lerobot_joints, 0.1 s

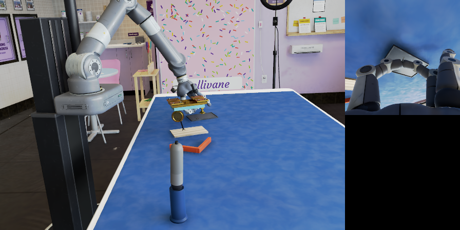R joints -74 42 -26 112 9 23 -25, 439 405 28, 27 2 -96, 45 88 15, 0, tips 0 -13 158, 30 108 170, 0 9 160, -30 106 171. Torso joints 712. Base. Camera 780 -1210 504, -26 92 -28, 96 26 -6
{"j1.pos": -74.3, "j2.pos": 41.8, "j3.pos": -26.2, "j4.pos": 111.7, "j5.pos": 8.6, "j6.pos": 22.9, "j7.pos": -25.3, "grip.pos": 0, "thumb_x.pos": 0.0, "thumb_y.pos": -13.0, "thumb_z.pos": 158.1, "index_x.pos": 30.3, "index_y.pos": 108.0, "index_z.pos": 170.2, "middle_x.pos": 0.0, "middle_y.pos": 9.4, "middle_z.pos": 160.3, "ring_x.pos": -30.3, "ring_y.pos": 105.7, "ring_z.pos": 170.5, "t1.pos": 711.7, "forward.pos": 0.0, "left.pos": 0.0, "turn_left.pos": 0.0}

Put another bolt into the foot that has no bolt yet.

{"j1.pos": -85.4, "j2.pos": 46.7, "j3.pos": -35.6, "j4.pos": 109.3, "j5.pos": 5.6, "j6.pos": 29.8, "j7.pos": -5.4, "grip.pos": 0, "thumb_x.pos": 0.0, "thumb_y.pos": -10.9, "thumb_z.pos": 157.0, "index_x.pos": 30.3, "index_y.pos": 114.2, "index_z.pos": 164.9, "middle_x.pos": 0.0, "middle_y.pos": 5.4, "middle_z.pos": 158.4, "ring_x.pos": -30.3, "ring_y.pos": 105.3, "ring_z.pos": 170.8, "t1.pos": 711.5, "forward.pos": 0.0, "left.pos": 0.1, "turn_left.pos": 0.0}
